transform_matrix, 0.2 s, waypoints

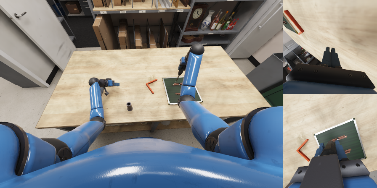R 666 -374 217, 33 -6 -94, -17 -99 0, 37. L 644 189 62, 40 -60 -70, 30 80 -52, 5. Base. Camera 99 -4 773, 52 -3 -86, -6 -100 0
right matrix: 0.928 -0.168 0.333 0.666 -0.159 -0.986 -0.056 -0.374 0.338 -0.001 -0.941 0.217; gripper: 0.037
left matrix: -0.867 0.297 0.401 0.644 0.000 0.803 -0.595 0.189 -0.499 -0.516 -0.696 0.062; gripper: 0.005
base: 0.000 0.000 0.000

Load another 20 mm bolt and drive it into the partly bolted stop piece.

right matrix: 0.927 -0.169 0.334 0.665 -0.159 -0.986 -0.060 -0.398 0.340 0.002 -0.941 0.212; gripper: 0.027
left matrix: -0.786 0.484 0.384 0.642 0.259 0.822 -0.507 0.213 -0.561 -0.300 -0.772 0.060; gripper: 0.008
